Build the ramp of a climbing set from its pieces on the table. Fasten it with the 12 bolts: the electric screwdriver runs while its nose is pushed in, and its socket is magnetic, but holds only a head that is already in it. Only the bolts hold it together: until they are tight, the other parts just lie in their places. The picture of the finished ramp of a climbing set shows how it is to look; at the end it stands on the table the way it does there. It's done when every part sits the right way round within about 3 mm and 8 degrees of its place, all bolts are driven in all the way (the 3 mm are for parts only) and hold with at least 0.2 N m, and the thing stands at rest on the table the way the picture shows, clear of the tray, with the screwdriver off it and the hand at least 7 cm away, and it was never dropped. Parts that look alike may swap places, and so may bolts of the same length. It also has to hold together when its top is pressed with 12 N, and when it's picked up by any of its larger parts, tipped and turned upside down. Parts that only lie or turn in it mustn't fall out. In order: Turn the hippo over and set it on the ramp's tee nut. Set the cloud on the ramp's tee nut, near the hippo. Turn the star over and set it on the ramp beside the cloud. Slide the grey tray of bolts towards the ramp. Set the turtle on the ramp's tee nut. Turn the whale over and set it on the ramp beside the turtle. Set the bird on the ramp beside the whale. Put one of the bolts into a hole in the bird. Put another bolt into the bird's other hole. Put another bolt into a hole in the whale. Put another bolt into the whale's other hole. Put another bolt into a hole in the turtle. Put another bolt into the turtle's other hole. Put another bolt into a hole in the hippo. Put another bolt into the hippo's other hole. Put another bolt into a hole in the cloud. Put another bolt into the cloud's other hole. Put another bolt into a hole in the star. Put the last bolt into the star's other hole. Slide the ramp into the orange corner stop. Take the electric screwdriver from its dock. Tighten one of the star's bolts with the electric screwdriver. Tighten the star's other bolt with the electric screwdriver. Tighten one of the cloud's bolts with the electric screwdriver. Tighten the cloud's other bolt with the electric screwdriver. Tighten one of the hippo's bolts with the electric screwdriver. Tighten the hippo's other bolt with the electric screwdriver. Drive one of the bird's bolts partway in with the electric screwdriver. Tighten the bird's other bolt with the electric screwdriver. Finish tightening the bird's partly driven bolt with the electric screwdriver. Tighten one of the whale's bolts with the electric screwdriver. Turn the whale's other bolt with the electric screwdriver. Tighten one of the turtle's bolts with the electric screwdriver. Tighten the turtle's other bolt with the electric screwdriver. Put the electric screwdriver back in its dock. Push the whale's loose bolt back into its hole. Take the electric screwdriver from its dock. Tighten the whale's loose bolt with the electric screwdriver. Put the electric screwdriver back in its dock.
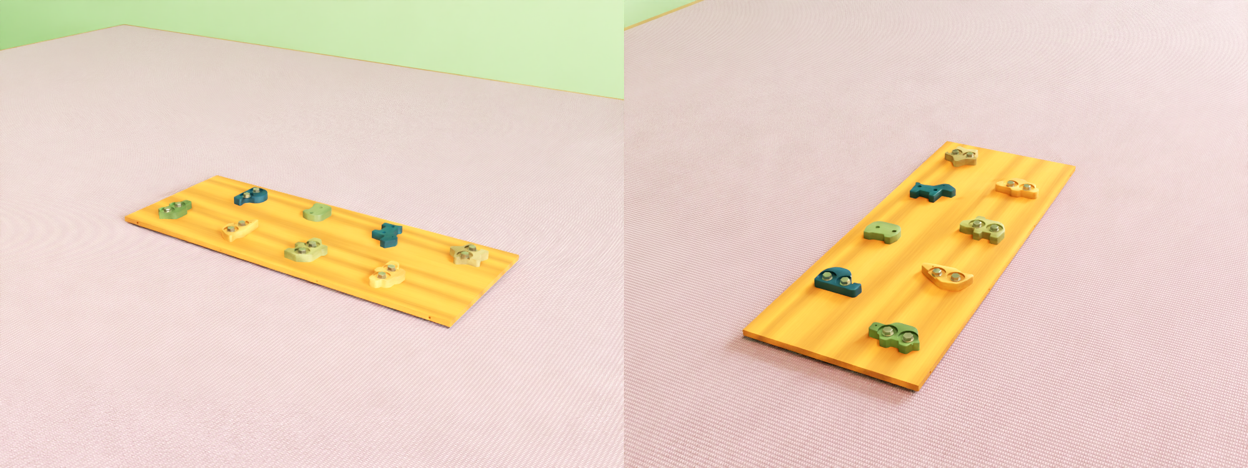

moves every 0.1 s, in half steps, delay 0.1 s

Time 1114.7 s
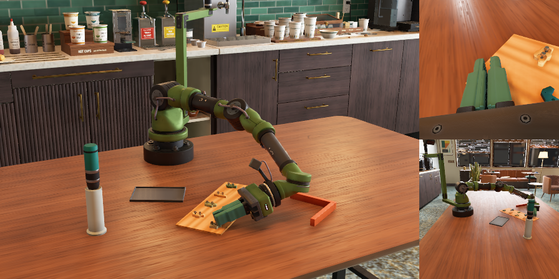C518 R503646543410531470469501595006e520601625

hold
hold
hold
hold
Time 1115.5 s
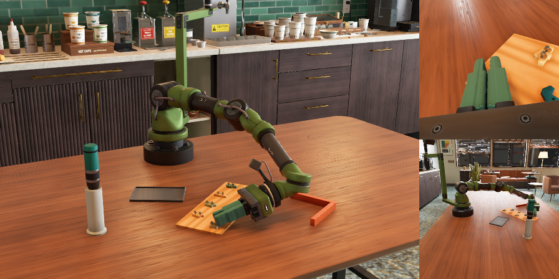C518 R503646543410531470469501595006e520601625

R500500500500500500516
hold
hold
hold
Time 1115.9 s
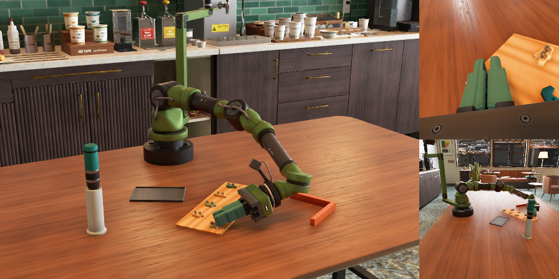C518 R503646543410531470469501595006e520601625

hold
hold
hold
hold
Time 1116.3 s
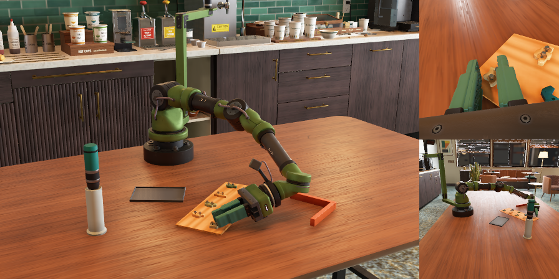C518 R503646543410531470469501595022e520601625

hold
hold
hold
hold
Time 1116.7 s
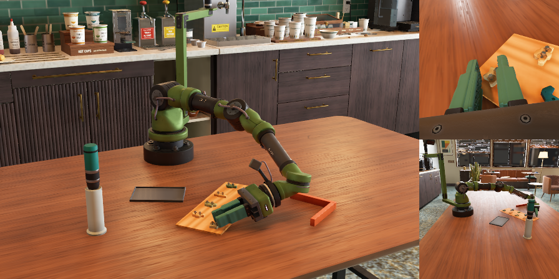C518 R503646543410531470469501595022e520601625

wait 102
R502496501
R502488501
R502478501501500498500
R502474505504504493522
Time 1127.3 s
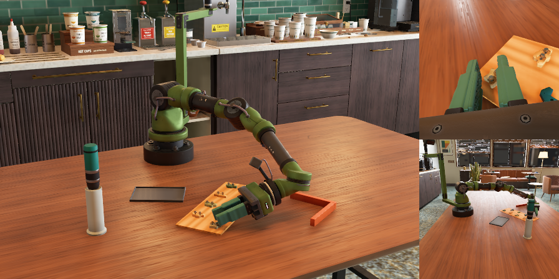C518 R503643543410531470469501595022e521599626

R506472514504508484500
R509474522505512471500
R513480531507516459500
R516486539508522448500
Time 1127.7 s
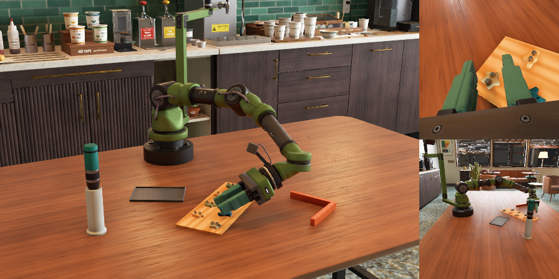C518 R505638548416551479477502597044e521585627

R522492546508526439500
R525496553504528433500
R527500554502530429500
R526502551499530430500
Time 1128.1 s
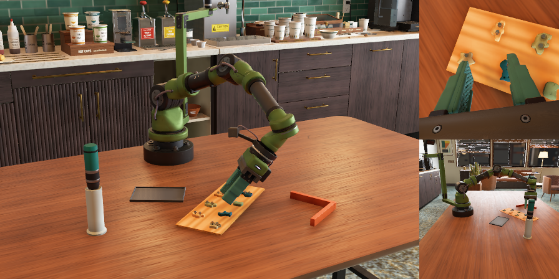C518 R511637559448586496500505600044e513562630

R526504551495532433500
R526508551494532437500
R525512548494532441500
R521516544494530450500
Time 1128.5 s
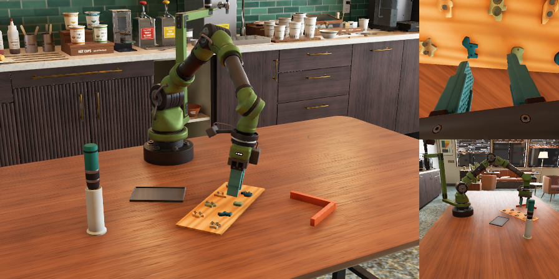C518 R517638570494600498526504596044e500543637

R518522536495524462500
R513522524495518473500
R506520514496510485500
R501516507499504493500
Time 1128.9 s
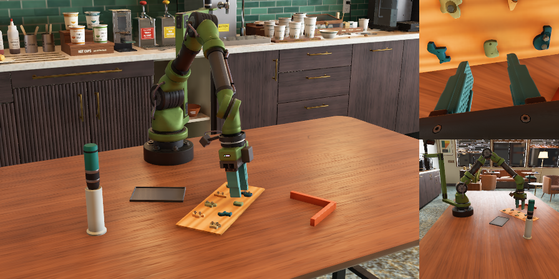C518 R519642575514599493540500592044e494538639

R501512503
R500508500
hold
hold
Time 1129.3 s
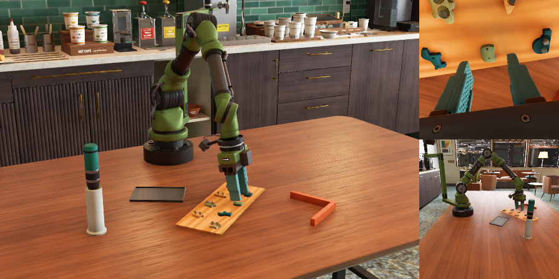C518 R520645576516599493541500591044e493539638

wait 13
R500500500500500500488
R500506500
R500512500500502500500
R501514503
R501514503
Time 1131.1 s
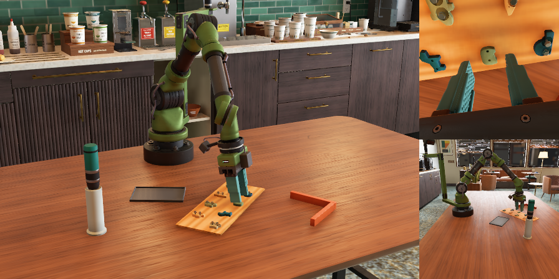C518 R520647576516599493541500591032e494539637

R500514500
R500512500
R500510500
R500508500
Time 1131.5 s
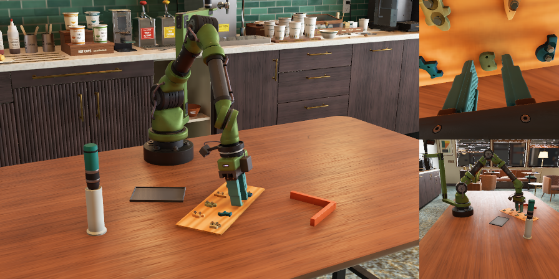C518 R520649576516599493541500591032e494541636

R500506500
R500502500499500502468
hold
hold
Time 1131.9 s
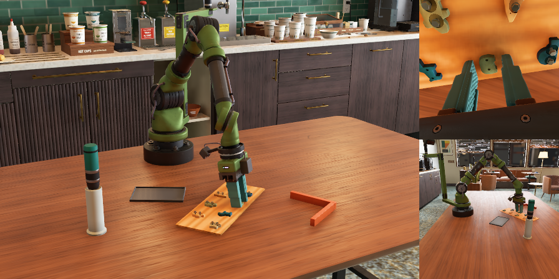C518 R520650576515599493541500591032e495541636

hold
hold
hold
hold
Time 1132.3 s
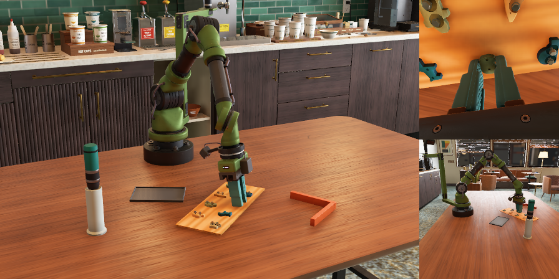C518 R520650576515599493541500591018e495541636

hold
hold
hold
hold
